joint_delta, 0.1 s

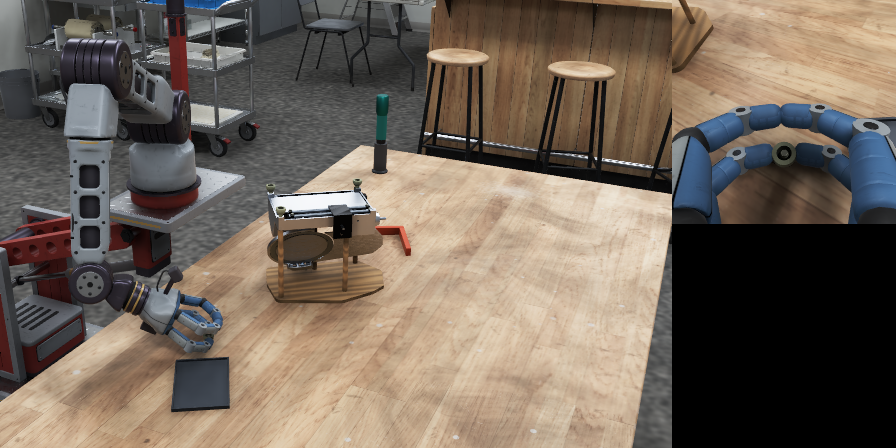R joints 69 57 107 74 65 -73, 668 -375 24, 77 43 -47, 49 -87 0, 0, tips 18 -8 131, 18 4 131, -18 16 130, -18 -16 130. Torso joints 380. Base. Camera 1390 -1491 825, -36 84 -40, 91 41 2

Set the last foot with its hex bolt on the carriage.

R500497501499500501501t500503499i500496497m500496499r500504498 B500500500
